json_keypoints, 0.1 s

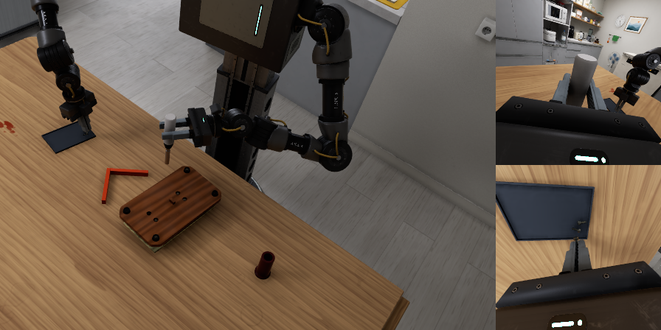R 383 -359 51, -6 19 -98, -99 11 8, 3. L 469 -13 304, 66 -75 -4, -75 -66 1, 30. Base. Camera 1307 457 1250, -66 -17 -73, -42 89 17
{"right": {"points": [389.9, -382.1, 168.5, 394.0, -360.6, 50.0, 371.4, -358.0, 51.9]}, "left": {"points": [389.8, 77.7, 308.4, 449.7, -29.2, 303.8, 487.7, 4.0, 303.5]}, "base": [0.0, 0.0, 0.000]}

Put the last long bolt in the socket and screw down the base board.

{"right": {"points": [410.0, -362.8, 172.8, 406.1, -324.0, 58.8, 387.6, -317.1, 63.6]}, "left": {"points": [389.8, 77.5, 309.0, 461.1, -19.4, 304.3, 476.2, -6.2, 304.2]}, "base": [0.0, 0.0, -0.001]}
